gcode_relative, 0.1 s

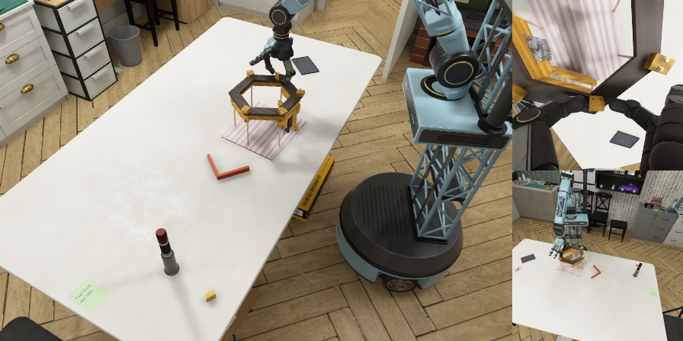R 678 -103 206, 4 -3 -100, 75 -65 5, 36, tips 0 -31 157, 30 122 159, 0 28 160, -30 125 157. Base. Camera 581 1306 1154, 9 -67 -73, -99 -13 0

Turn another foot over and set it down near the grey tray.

G91 G1 X0.0 Y0.0 Z0.0 A0.0 B0.0 C0.0 S27.2
M100 (thumb) 0.0 3.0 0.0
M100 (middle) 0.0 -3.0 0.0
